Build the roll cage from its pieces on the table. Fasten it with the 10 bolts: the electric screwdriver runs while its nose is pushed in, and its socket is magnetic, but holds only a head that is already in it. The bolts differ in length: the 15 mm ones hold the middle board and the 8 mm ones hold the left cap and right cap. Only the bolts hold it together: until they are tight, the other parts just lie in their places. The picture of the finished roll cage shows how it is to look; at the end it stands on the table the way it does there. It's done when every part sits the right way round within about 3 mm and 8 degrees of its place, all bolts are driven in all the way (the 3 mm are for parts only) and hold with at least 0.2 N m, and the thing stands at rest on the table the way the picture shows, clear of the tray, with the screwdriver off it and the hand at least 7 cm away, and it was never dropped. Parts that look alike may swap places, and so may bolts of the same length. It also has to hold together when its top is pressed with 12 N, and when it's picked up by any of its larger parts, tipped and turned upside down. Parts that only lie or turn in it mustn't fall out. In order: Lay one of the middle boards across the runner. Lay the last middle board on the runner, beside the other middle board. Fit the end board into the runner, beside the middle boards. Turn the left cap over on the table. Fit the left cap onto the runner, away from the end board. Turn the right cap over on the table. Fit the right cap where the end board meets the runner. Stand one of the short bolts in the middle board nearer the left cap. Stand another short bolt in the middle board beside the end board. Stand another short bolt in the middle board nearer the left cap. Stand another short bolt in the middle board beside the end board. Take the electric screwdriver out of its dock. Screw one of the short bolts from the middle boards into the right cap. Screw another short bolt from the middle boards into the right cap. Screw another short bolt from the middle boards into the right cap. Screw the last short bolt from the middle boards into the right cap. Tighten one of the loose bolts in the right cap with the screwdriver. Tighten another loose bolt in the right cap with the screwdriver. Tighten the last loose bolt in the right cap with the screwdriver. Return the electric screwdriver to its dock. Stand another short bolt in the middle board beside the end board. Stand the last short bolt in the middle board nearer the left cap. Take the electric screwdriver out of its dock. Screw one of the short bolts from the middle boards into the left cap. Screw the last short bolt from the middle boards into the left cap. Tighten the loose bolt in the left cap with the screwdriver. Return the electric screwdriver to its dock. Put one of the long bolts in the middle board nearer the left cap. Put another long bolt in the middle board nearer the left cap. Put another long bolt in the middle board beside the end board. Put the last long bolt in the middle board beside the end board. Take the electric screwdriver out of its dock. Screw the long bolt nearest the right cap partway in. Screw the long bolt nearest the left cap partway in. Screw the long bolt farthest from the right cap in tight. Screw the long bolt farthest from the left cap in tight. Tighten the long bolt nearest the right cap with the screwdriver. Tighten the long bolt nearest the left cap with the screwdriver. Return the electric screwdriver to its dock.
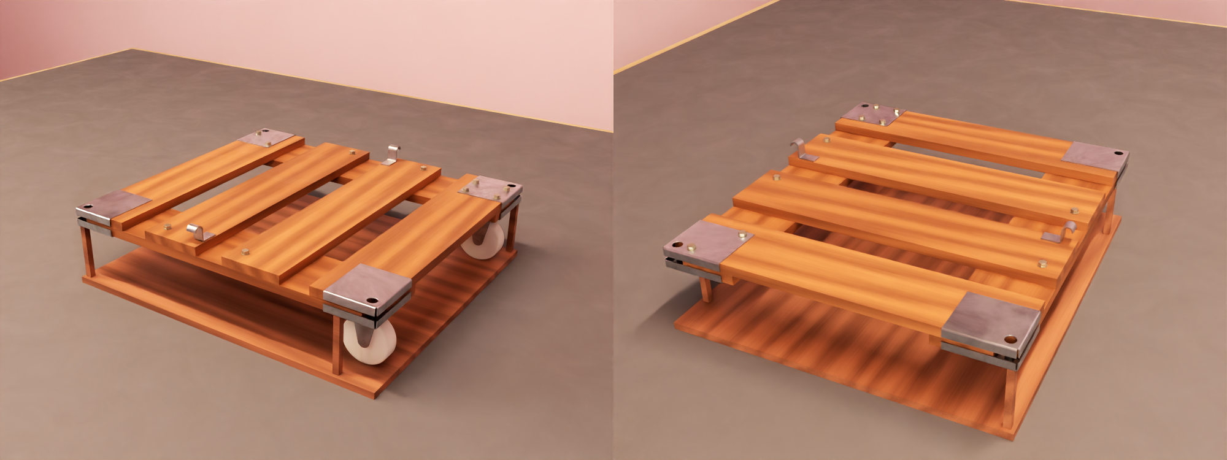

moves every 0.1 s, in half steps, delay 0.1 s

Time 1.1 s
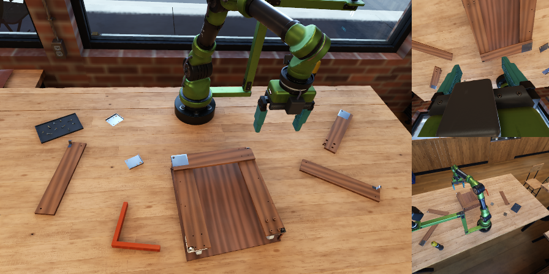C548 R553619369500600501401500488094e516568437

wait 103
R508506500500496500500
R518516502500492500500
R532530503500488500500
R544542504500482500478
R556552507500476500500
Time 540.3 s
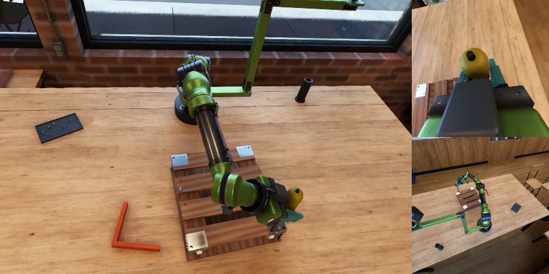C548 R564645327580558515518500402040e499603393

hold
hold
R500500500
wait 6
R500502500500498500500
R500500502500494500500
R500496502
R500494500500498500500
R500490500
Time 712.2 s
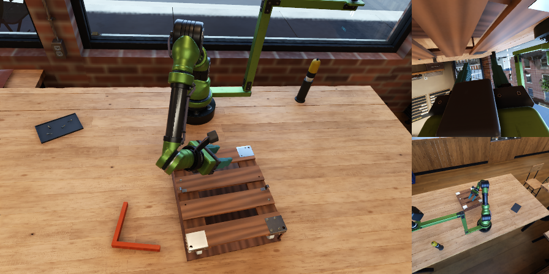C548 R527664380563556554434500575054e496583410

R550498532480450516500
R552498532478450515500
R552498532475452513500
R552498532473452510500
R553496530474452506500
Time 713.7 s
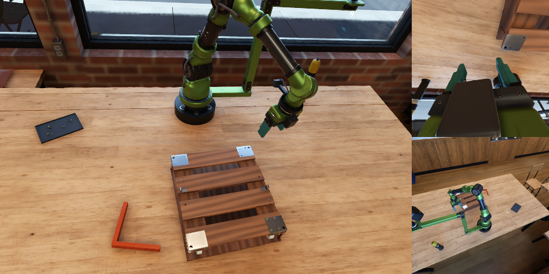C548 R568661408490598517414500448070e519568439

R554492543480450481500
R553492545482452479500
R555492547485452478500
R556492552485452476500
R555490556487452475500
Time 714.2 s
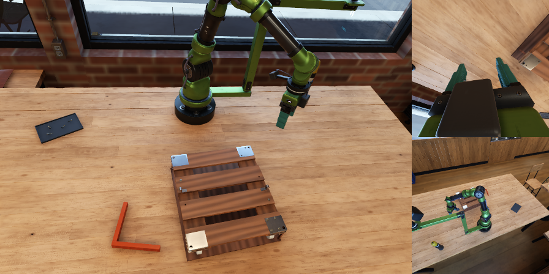C548 R583659420505600497447500415070e517565448

R553490557492452473500
R551490555494452474500
R551488557496450472500
R548490560498450473500
R545490562500452471500
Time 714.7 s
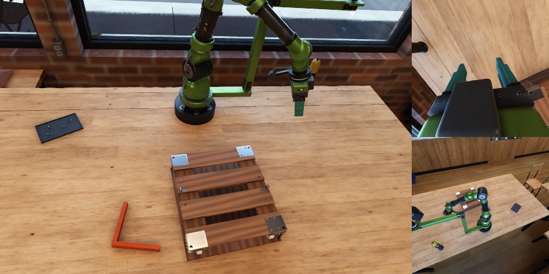C548 R597657436531595497491500400070e514564454

R543492565502452472500
R540492567506450473500
R538490568508450473500
R535488570510452474500
R535486572514450474500
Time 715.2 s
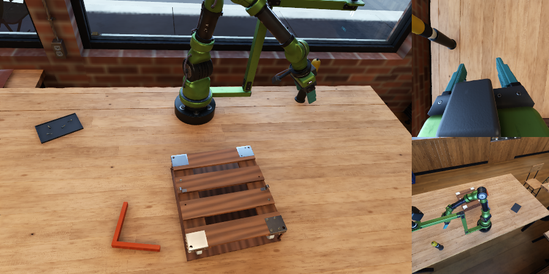C548 R608654453551584520536500407070e515564452

R531486573516450475500e527518436
R526486574517450477500
R524488573517452479500
R523490569519456482500
R519496562517464488500
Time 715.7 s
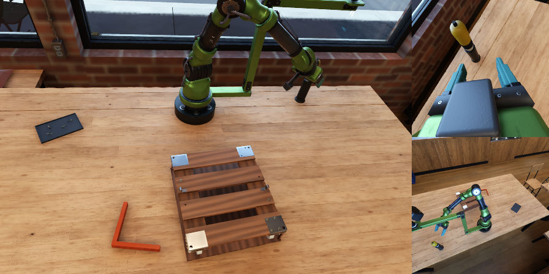C548 R616651473550567554573500432070e523570435

R516504549512474491500
R509506531507486495500
R503504513502494498500
R501500504
hold
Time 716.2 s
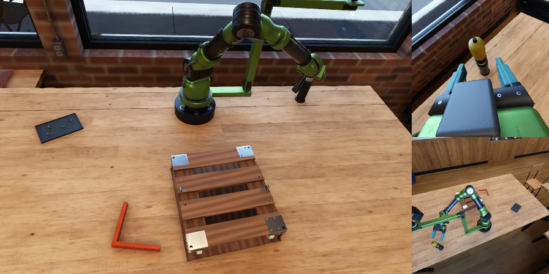C548 R620651484542558570586500449070e532578425

hold
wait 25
R502502502
R506510510
R512518521
R517526533
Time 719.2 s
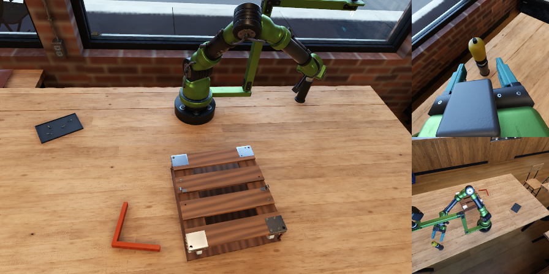C548 R620652485542558570586500449070e533579425

R521530535
R521528534
R518524529
R513516524
R509512516
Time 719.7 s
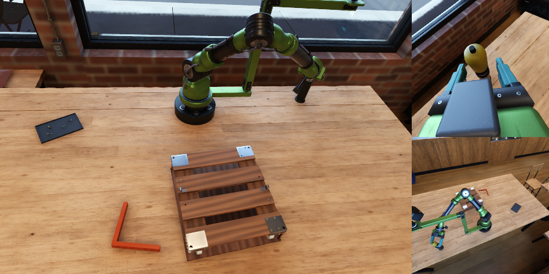C548 R625659494542558570586500449070e542584425

R506510512
R504508509
R504506509
R505506507
R503504505
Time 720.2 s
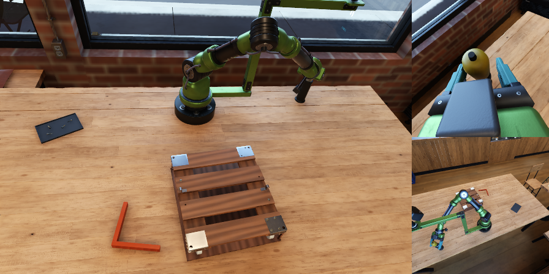C548 R627662497542558570586500449070e546587425

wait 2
R500500500500500500460
R500500500500500500460
R500500500500500500460
hold
R500500500500500500462
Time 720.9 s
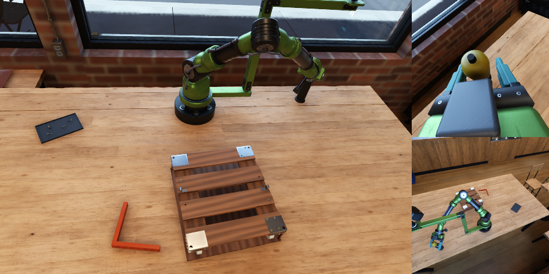C548 R627662498542558570586500449062e546587426

hold
hold
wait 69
R500486502
R500470502
R502448500
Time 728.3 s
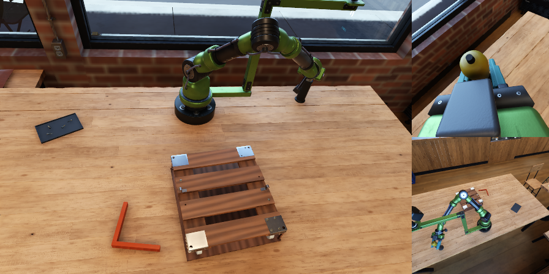C548 R627661498542558570586500449040e546587426

R500434498
R498426500
R498426500
R500426498e468466534
R501426494
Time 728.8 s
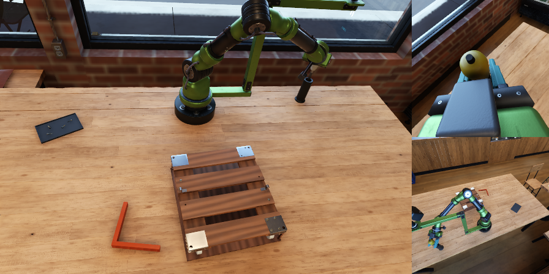C548 R627645498542558570586500449040e538577433

R501438480500506500500
R501456461500512500500
R499478440502518498500
R497494425500522498500
R495504415500526500500
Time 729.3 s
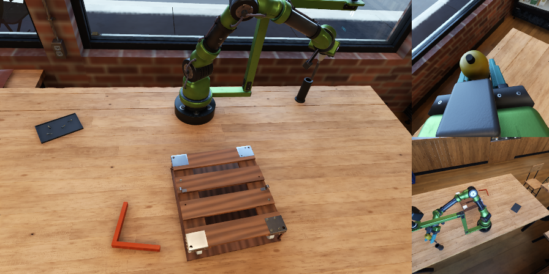C548 R627631490547557567582500442040e528571438

R490506409500528502500
R487506405500528500500
R487504405500528500500
R485506404500528500500e471488518
R483508404500528500500
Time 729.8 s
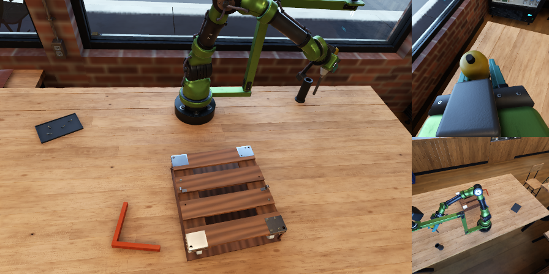C548 R624632465563557553564500423040e518567440

R481508403500528500500
R479506403500528502500
R477504404500528502500
R472502405500528500500
R468502407498530500500
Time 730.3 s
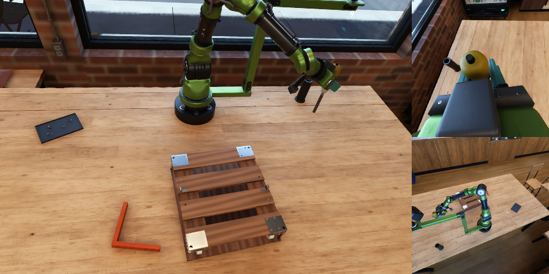C548 R619634439574557534542500409040e512565443

R466504408500530500500
R461506409500528500500
R459504409500528500500
R459504409500528500500
R461504411500528500500
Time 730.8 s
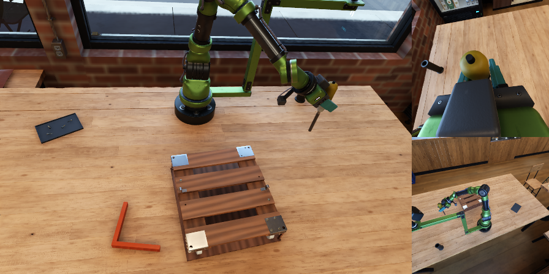C548 R610635414581557513516500401040e508564446

R458504413500528500500
R457504412500530500500
R455504412500530500500
R452504413500528500500
R448504412500528502500
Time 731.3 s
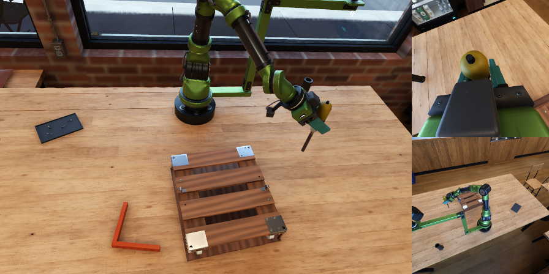C548 R598637390582557491489501401040e506564445

R444506413500530500500
R443506417500528500500
R443504419498528500500
R440504421498528500500
R438506422500530500500
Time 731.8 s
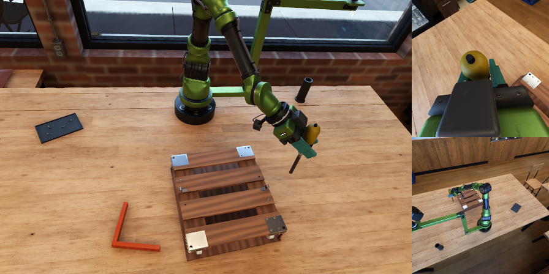C548 R583638367576557470463500407040e504565440

R438506428500528500500
R443506436500526500500
R454506449500520500500
R466506461500516500500
R481504477500510502500
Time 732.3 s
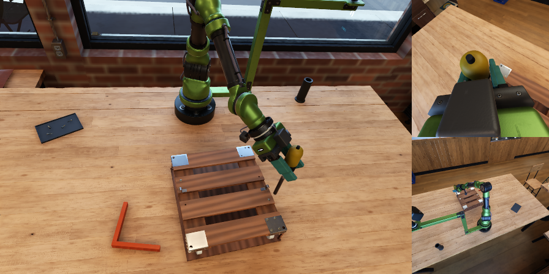C548 R568640348567557453442500418040e501567436

R490502490
hold
hold
hold
hold
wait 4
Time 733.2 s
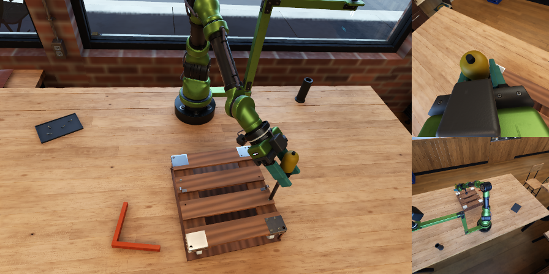C548 R565641345565558450439500421040e501567435

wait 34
R500502500502500498500
R500508502504500499500
R500510502504500499500
R500510502
R500508502
R500508502
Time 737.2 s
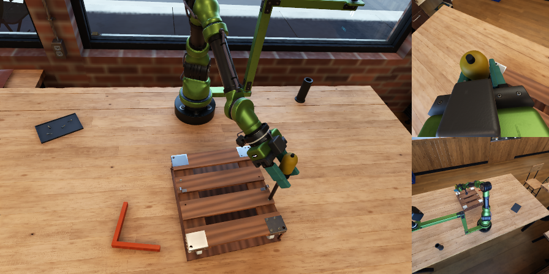C548 R565643345565558451439502421040e500568433

R498508500
R498506500
R498508500
R498510500
hold
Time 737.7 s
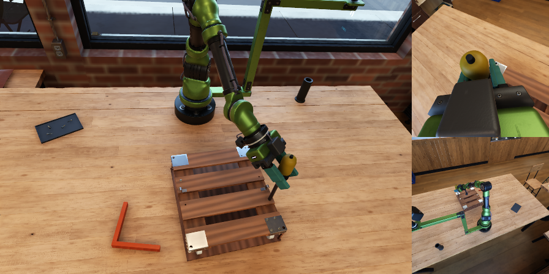C548 R565644346565558451439503421040e500568432

hold
hold
hold
hold
hold
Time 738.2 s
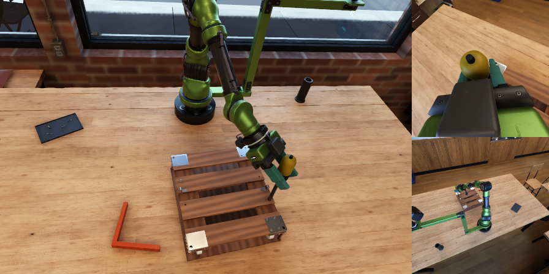C548 R565645345565558451439502421040e500568432

R500502500
R500498500
hold
hold
hold
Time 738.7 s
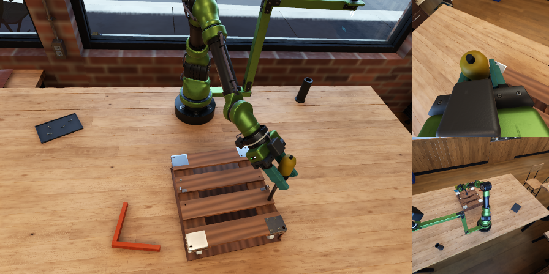C548 R565645345565558451439502421040e500568432

hold
hold
hold
hold
hold
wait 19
